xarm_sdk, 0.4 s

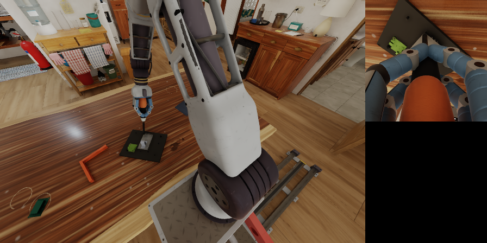R 766 69 902, -26 29 -92, -9 -96 -27, 0, tips 20 -3 145, 18 8 146, -18 6 145, -18 -6 146. Base. Head -34 50. Camera 280 147 1364, 53 -36 -77, -56 -83 0
arm.set_servo_cartesian([765.9, 68.5, 901.7, -163.4, 16.0, -0.5])
arm.set_gripper_position(0)
arm.move_thumb(20.2, -2.6, 145.5)
arm.move_index(18.4, 8.4, 145.7)
arm.move_middle(-18.4, 5.7, 145.3)
arm.move_ring(-18.4, -6.1, 145.7)
base.move(0.0, 0.0, 0.0)
head.move(-34.1, 50.0)

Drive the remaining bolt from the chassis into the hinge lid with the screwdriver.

arm.set_servo_cartesian([765.9, 68.6, 901.0, -163.5, 16.0, -0.5])
arm.move_thumb(18.0, 8.2, 139.9)
arm.move_index(18.4, -7.6, 138.0)
arm.move_middle(-18.4, -10.0, 137.3)
arm.move_ring(-18.4, 9.8, 137.7)
